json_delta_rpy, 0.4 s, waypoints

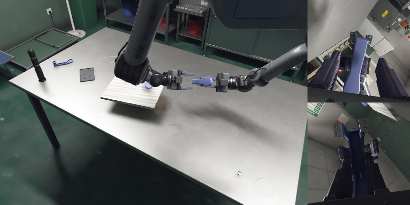R 295 32 211, 10 99 1, -62 7 -78, 24. L 303 96 210, 29 -90 -32, 62 -8 78, 60. Base. Camera -600 320 900, 73 -3 -68, -4 -100 1

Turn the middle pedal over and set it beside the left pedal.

{"right": {"position": {"x": 0.5, "y": -0.5, "z": 0.4}, "rotation": {"roll": 0.1, "pitch": 0.0, "yaw": 0.0}, "grip": 0.00}, "left": {"position": {"x": 12.8, "y": -36.4, "z": -13.0}, "rotation": {"roll": 0.0, "pitch": -0.5, "yaw": -0.5}, "grip": 0.39}}
